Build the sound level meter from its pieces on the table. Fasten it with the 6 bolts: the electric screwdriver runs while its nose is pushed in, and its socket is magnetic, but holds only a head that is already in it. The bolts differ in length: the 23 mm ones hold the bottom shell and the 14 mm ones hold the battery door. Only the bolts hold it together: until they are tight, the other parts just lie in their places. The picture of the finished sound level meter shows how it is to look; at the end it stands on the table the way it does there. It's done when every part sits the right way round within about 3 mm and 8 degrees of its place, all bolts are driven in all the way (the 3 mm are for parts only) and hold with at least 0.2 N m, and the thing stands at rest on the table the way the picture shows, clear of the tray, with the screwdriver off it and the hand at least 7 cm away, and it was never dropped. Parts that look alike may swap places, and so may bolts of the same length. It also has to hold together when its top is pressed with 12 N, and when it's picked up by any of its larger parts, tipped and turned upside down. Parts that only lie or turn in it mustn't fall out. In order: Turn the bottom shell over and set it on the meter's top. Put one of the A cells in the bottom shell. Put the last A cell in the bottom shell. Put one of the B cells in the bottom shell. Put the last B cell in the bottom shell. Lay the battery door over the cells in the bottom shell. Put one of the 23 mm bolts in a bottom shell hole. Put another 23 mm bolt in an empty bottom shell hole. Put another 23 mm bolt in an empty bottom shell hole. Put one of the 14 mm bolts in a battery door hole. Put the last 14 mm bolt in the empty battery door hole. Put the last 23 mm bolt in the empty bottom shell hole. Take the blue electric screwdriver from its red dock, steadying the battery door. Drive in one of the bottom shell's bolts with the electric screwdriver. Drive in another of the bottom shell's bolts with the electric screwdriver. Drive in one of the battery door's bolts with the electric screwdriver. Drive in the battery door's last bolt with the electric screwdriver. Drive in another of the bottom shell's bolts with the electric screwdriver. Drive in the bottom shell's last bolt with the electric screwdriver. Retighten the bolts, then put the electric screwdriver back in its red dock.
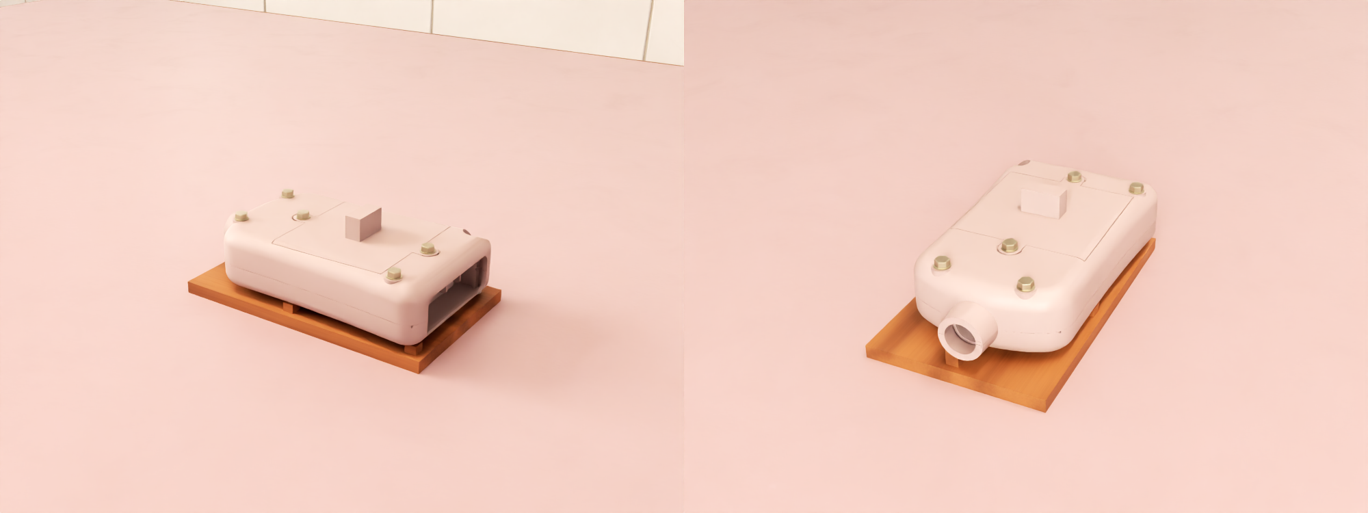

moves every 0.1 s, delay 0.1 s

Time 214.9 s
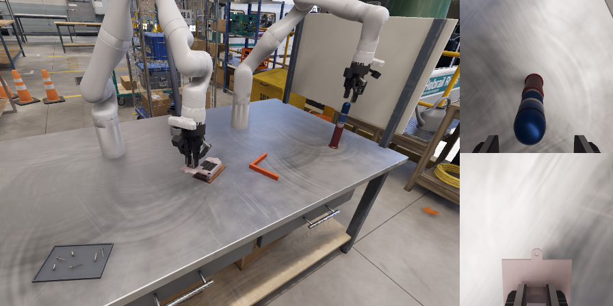C531 R477613419495599489410500544016e437478461 L642575505499600502503502400062e584481556

R521509545497502501500
R519510542498501501500
R515513532498501501500
R511514522
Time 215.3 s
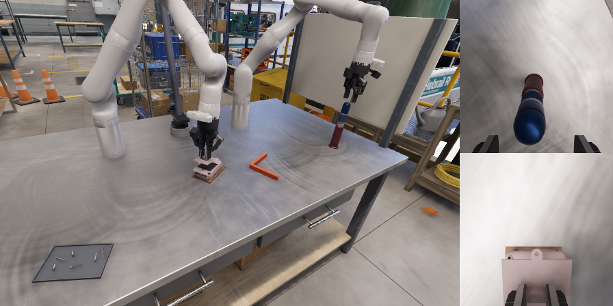C531 R485617438492598484411500546016e443481475 L642575505499600502503502400062e584481556

R506514513
R504510506500500500500
R501505502
hold
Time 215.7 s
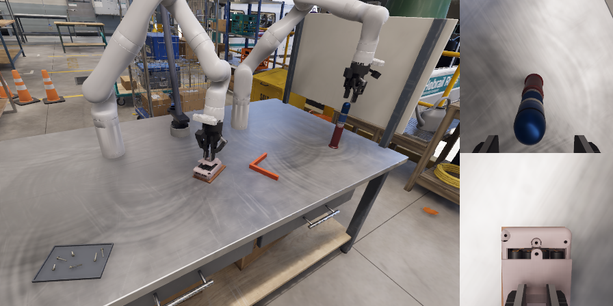C531 R488622442491598483412500547016e447485480 L642575505499600502503502400062e584481556

hold
R500500500
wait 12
R499500497
R498501495
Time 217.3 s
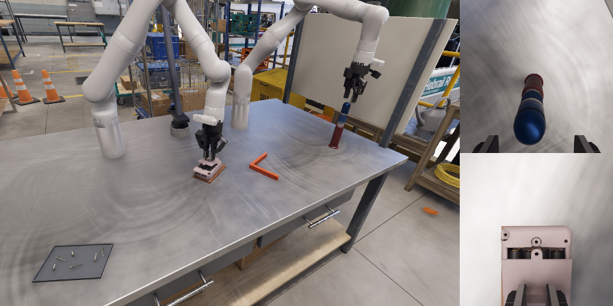C531 R488622442491598484412500547016e447485480 L642575505499600502503502400062e584481556

R496502493
R496502494
R497502495
R498503497
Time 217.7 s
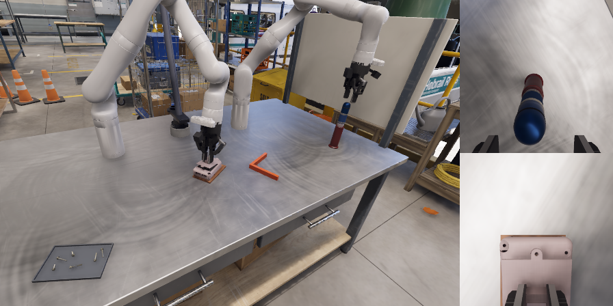C531 R486623440491598484412500547016e448485478 L642575505499600502503502400062e584481556

R499504499
R500504500
R501502501
R502500502
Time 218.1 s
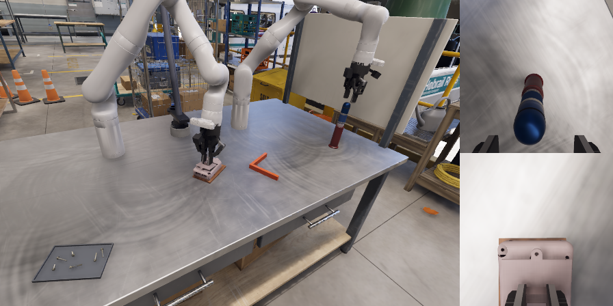C531 R486624439491598484412500547016e448486478 L642575505499600502503502400062e584481556

R502500503
R502500503
R501501502
R502501501502500499500
